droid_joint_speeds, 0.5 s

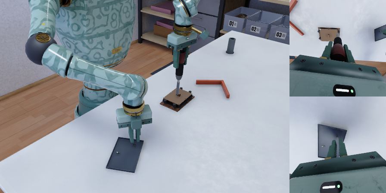R joints 76 42 -93 78 -126 83 -131, 528 -278 805, 0 1 -100, 57 82 1, 10. L joints 101 10 -100 81 -114 98 33, 500 6 977, -1 0 -100, -13 -99 1, 34. Torso joints 331. Base. Camera 1022 -779 1446, -55 62 -55, 75 67 0

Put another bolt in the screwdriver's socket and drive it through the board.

[-0.04, -0.05, 0.00, -0.12, 0.01, -0.05, -0.04, 0.91, -0.10, 0.00, -0.01, -0.05, -0.06, -0.07, 0.21, 0.78, 0.000, 0.000, 0.000, 0.000]
